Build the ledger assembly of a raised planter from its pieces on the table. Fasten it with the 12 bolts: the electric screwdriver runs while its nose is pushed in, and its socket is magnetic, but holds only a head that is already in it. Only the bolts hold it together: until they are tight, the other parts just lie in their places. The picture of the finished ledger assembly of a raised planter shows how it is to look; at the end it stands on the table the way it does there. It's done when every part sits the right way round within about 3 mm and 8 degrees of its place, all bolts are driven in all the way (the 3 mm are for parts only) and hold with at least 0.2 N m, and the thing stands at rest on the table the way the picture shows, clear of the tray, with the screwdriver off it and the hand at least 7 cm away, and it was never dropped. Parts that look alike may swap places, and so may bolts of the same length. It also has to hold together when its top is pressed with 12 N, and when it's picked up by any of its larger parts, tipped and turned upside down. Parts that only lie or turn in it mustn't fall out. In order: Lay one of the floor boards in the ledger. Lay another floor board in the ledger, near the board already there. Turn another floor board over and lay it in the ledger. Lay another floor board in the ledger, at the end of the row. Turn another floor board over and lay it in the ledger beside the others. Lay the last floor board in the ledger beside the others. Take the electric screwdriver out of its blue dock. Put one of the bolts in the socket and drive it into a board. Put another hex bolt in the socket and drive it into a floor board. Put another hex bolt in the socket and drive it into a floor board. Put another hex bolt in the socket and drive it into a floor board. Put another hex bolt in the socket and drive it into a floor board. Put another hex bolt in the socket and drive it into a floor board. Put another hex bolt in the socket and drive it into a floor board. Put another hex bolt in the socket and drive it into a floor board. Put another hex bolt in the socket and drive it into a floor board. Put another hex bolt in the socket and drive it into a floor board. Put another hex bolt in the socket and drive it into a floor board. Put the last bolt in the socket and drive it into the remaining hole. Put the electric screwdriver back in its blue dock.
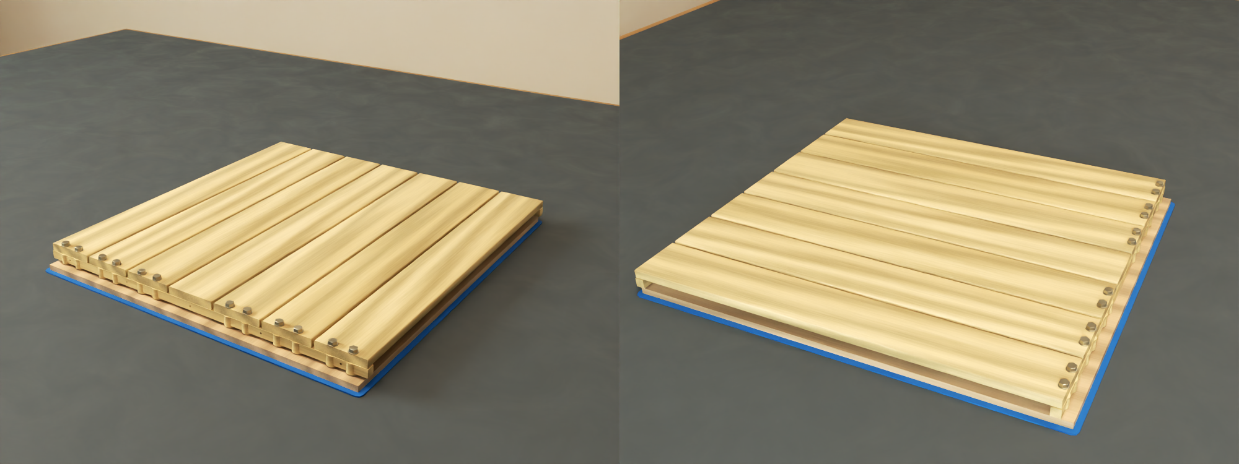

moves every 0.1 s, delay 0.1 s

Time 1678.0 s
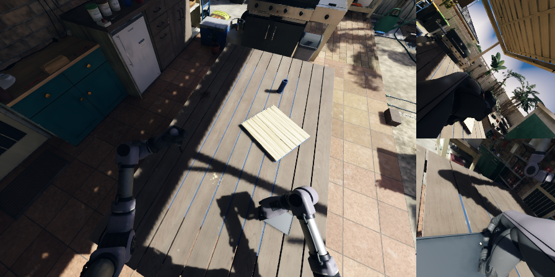C560 R566697263498600500406499466006t515532608i522561610m505544575r489540566l473538559e587645195 L480623323593488465466508406000t535437603i521463569m505464568r489468563l474467557e425645236 E500560

Li497492487m504493490r502488492l501491492
Li497492487m504493490r503488492l501491492
Li497492487m504493490r503488492l501491492
R500501500 Li497492487m504493490r503488492l501491492
R501503500 Li497492487m504493490r503488492l501491492
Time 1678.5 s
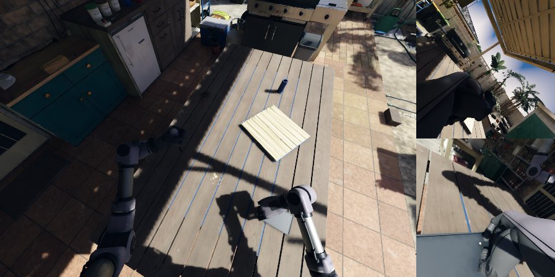C560 R566697263499600500406499466006t515532608i522561610m505544575r489540566l473538559e587645195 L480623323593488465466508406000t535437603i521463569m505464568r489468563l474467557e425645236 E500560

R501505500 Li497492487m504493490r503488492l501491492
R500505500 Li497492487m504493490r503488492l501491492
R500504500 Li497492487m504493490r503488492l501491492
R500504500 Li497492487m504493490r503488492l501491492
